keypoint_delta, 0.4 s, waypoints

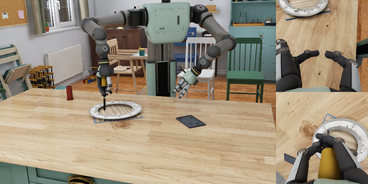R -189 470 1599, 5 96 -26, -65 23 72, 21, tips 0 -2 143, 23 -7 141, 0 37 148, -23 -10 140. L 213 524 1771, -68 73 11, 15 0 99, 13, tips 0 16 128, 23 -97 134, 0 -14 130, -23 -102 129. Base. Camera 622, -1 28 96, 100 4 0

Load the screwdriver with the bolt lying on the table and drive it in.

R497500498487504511507497489t500516490i500499500m500471492r500500500 L500499500499500495501500504t500500500i500495495m500500500r500500500 B500500500
